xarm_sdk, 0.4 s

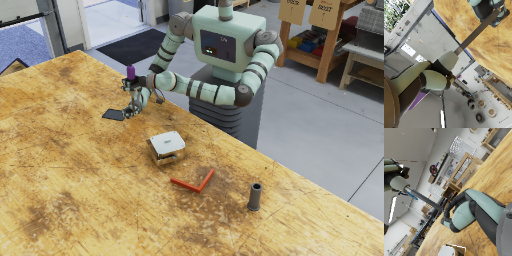R 544 -152 149, 36 89 27, 93 -38 0, 0, tips 15 33 90, 16 43 91, 6 36 59. L 591 -167 307, 89 -45 -6, 45 89 -1, 0, tips 30 -55 86, 16 -30 60, 5 -29 59. Base. Camera 1424 748 1026, -65 -45 -61, -56 83 0
right.set_servo_cartesian([544.3, -151.7, 149.0, 0.6, -74.6, -112.7])
right.set_gripper_position(0)
right.move_thumb(14.6, 33.5, 90.0)
right.move_index(16.0, 43.2, 91.1)
right.move_middle(5.6, 36.5, 59.1)
left.set_servo_cartesian([590.6, -167.3, 306.7, -175.3, 86.4, 157.7])
left.set_gripper_position(0)
left.move_thumb(30.3, -54.9, 85.6)
left.move_index(16.3, -29.7, 59.6)
left.move_middle(4.6, -28.8, 59.2)
base.move(0.0, 0.0, 0.0)

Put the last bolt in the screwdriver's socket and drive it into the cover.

right.set_servo_cartesian([544.2, -151.6, 149.1, 0.5, -74.6, -112.7])
right.move_thumb(14.7, 34.4, 89.5)
right.move_index(15.8, 42.4, 90.7)
right.move_middle(5.5, 36.4, 59.9)
left.set_servo_cartesian([588.8, -166.8, 303.9, -175.3, 86.1, 157.7])
left.move_thumb(29.0, -62.2, 81.0)
left.move_index(18.5, -38.6, 43.6)
left.move_middle(4.6, -38.6, 49.0)
base.move(0.0, 0.2, 0.0)
